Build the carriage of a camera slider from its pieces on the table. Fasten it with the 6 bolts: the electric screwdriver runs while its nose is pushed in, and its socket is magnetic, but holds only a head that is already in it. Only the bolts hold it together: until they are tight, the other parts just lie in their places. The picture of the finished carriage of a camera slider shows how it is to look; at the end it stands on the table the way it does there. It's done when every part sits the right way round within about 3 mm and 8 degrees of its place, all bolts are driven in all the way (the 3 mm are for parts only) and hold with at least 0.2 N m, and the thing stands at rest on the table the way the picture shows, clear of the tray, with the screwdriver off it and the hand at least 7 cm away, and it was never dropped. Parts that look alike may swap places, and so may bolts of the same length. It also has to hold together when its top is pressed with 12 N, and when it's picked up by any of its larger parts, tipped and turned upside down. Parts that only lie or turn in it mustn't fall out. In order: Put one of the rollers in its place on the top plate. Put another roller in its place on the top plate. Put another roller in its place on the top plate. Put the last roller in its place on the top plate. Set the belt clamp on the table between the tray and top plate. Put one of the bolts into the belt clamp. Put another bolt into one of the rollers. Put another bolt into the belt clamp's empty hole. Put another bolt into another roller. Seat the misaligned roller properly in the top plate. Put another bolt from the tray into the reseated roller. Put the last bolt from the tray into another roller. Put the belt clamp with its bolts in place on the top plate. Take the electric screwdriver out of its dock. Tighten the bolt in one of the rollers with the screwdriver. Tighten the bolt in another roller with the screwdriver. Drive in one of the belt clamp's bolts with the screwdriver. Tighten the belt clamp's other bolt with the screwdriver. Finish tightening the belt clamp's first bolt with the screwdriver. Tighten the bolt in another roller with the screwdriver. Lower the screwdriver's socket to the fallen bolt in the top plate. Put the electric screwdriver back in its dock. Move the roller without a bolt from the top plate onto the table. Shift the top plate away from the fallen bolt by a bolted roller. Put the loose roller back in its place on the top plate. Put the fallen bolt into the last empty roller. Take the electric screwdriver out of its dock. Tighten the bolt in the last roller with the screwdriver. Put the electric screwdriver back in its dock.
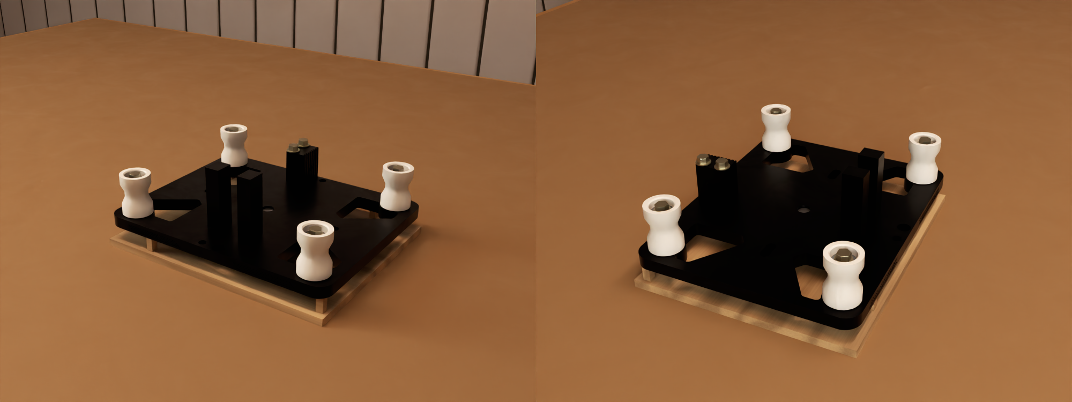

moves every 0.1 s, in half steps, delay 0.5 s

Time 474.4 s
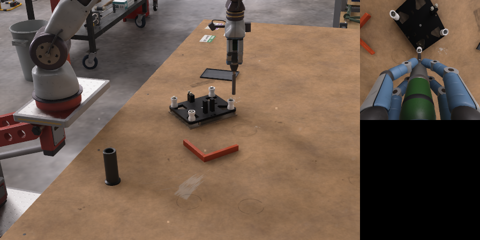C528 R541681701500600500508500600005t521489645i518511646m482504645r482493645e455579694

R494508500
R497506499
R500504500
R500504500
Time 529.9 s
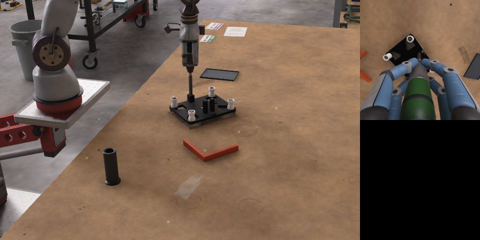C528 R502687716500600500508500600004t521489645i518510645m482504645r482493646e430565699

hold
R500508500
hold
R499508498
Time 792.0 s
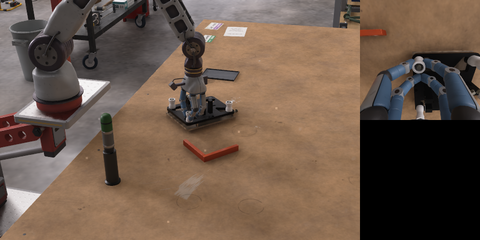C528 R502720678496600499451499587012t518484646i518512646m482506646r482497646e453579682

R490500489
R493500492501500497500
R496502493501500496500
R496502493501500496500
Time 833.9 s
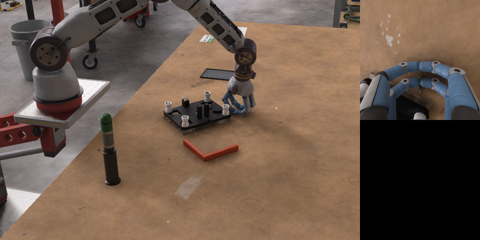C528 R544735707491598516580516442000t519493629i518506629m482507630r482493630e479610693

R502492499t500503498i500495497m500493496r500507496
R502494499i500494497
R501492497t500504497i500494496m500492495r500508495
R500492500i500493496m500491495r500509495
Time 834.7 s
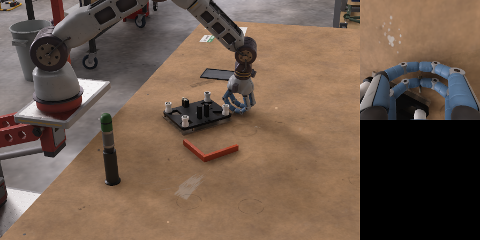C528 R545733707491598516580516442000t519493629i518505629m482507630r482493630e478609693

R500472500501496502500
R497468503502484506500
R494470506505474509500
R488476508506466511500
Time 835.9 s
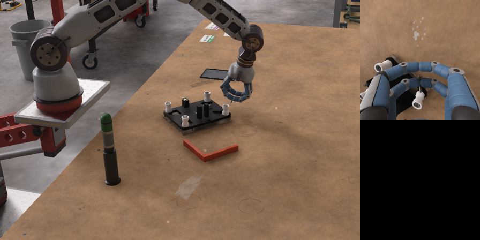C528 R540721709473595515592530475000t519494629i518505629m482507630r482493630e478609695

R479490507505464515500
R480490504505464515500
R480490504503464516500
R479488505503464516500
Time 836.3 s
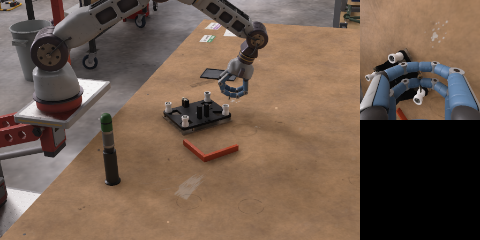C528 R536718711461591510592540500000t519494629i518505629m482507630r482493630e479612697

R479488505501464516500
R479488505501466516500
R478490503501466516500
R479488501502464518500
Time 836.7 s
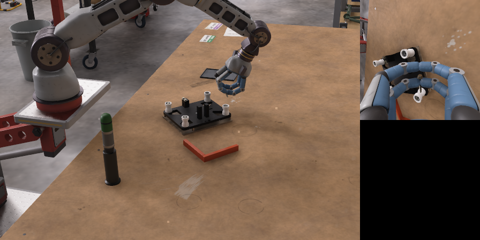C528 R531716712450586501584549525000t519494629i518505629m482507630r482493630e481615701

R481490500502464518500
R484492501502466518500
R484492501502466518500
R483492499500466519500
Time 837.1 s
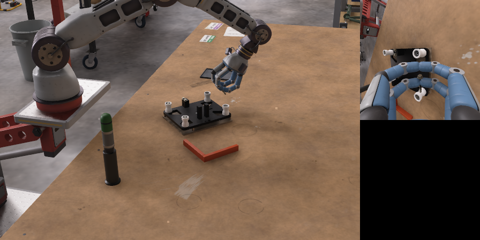C528 R526713713441580488569557545000t519494629i518505629m482507630r482493630e481617705

R484492501500466519500
R485494501501466521500
R487494500501466521500
R487490498499468522500
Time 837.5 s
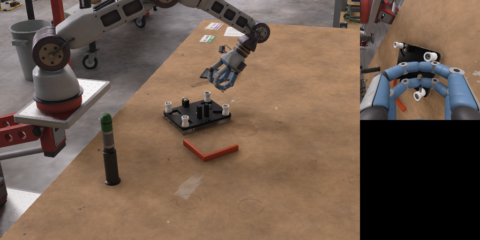C528 R522711713436572474548564561000t519494629i518505629m482507630r482493630e481620710

R487490498499468522500
R487490498499468522500
R489490499499468522500
R492490501499468523500
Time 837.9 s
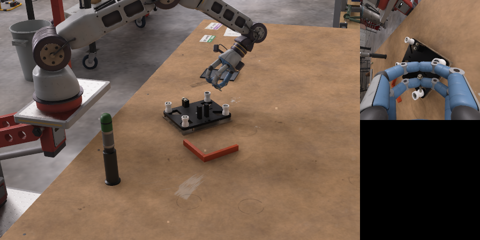C528 R519709712435563459522568570000t519494629i518505629m482507630r482493630e481622715

R492492503499468523500
R492490501498468524500
R492490501498468524500
R492490501498470524500
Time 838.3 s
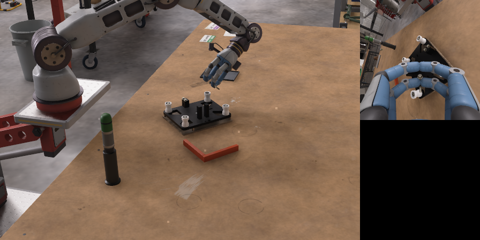C528 R517706711437553443495570571000t519494629i518505629m482507630r482493630e480623721

R494490502498470526500
R497492503498472526500
R497494503498472526500
R499492503498472526500
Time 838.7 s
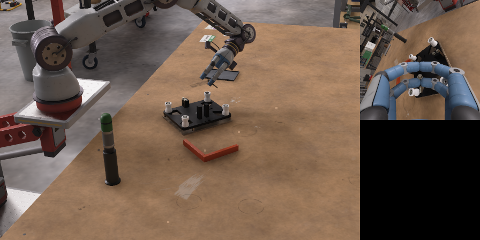C528 R515704711443542429467567566000t519494629i518505629m482507630r482493630e478624726

R498492501496470527500
R499494503496472527500
R499496504496472527500
R502496506497474528500
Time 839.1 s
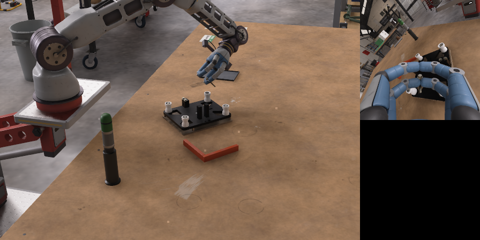C528 R514702711452532418443560556000t519494629i518505629m482507630r482493630e476625731

R502496506495474529500
R504498505495474529500
R504498507495474529500
R504498507493476530500
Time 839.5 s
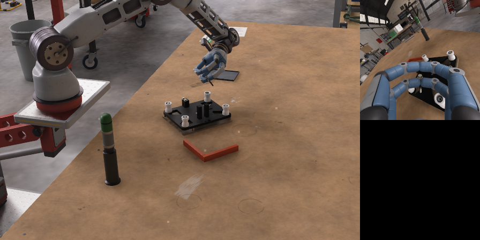C528 R515700711465522409422547541000t519494629i518505629m482507630r482493630e474624735

R503500508493476530500
R501502510493476530500
R502506512493478528500
R501516515491480528500
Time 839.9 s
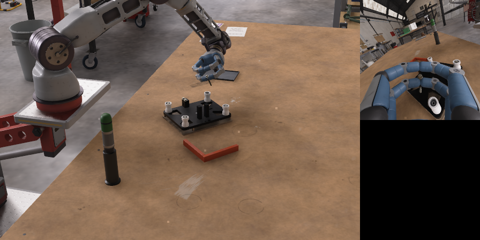C528 R516699712479513403408530524000t519494629i518505629m482507630r482493630e472624739

R500522513492484522500
R498526507496490512500
R499522503
R500512500
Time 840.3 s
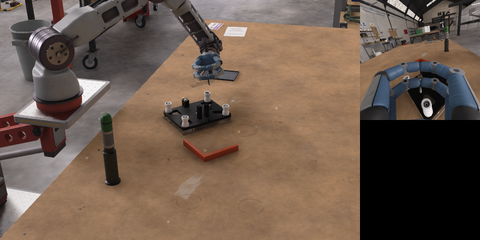C528 R517699714494504400401511507000t519494629i518505629m482507630r482493630e469625743

hold
hold
hold
hold
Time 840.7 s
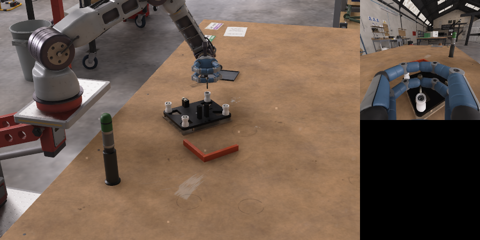C528 R517704716501500400400500499000t519494629i518505629m482507630r482493630e469629746

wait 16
R500502500t500506497i500491495m500488493r500512493
R500508500t500505497m500489494r500511494
R500514500i500492495
R500516500i500492495m500490494r500510494
R500512500
hold
hold
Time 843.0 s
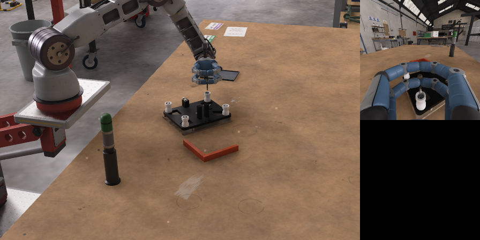C528 R517705716501500400400500499000t519494629i518505629m482507630r482493630e469629746

R500500500t500504497
Ri500493495
hold
Ri500493496
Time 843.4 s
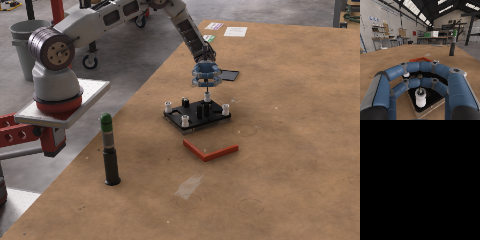C528 R517707716501500400400500499000t519494629i518505629m482507630r482493630e470631747

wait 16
R500502500
R501504502
hold
Rm500491494
hold
hold
hold
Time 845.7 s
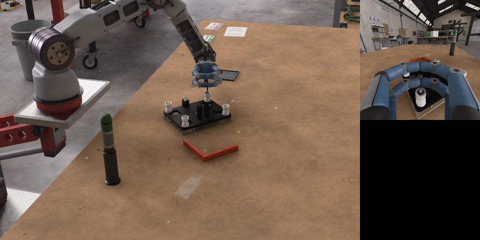C528 R517708716501500400400500499000t519493629i518505629m482507630r482493630e470632747

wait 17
R497500499
hold
hold
hold
hold
hold
hold
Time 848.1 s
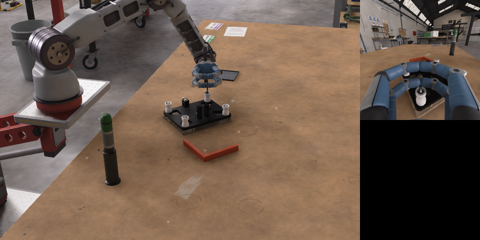C528 R517708716501500400400500499000t519493629i518505629m482507630r482493630e470632747

hold
hold
hold
hold
hold
hold
hold
hold
hold
hold
hold
hold
hold
hold
hold
hold
hold
R501498502
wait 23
R500504500
R500506500
R500506500
hold
hold
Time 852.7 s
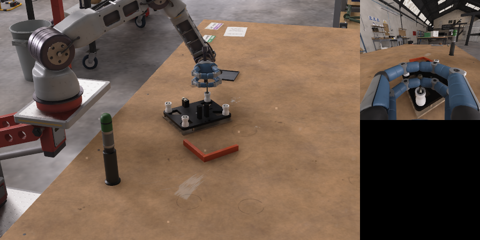C528 R517708716501500400400500499000t519493629i518505629m482507630r482493630e470632747

hold
hold
hold
hold
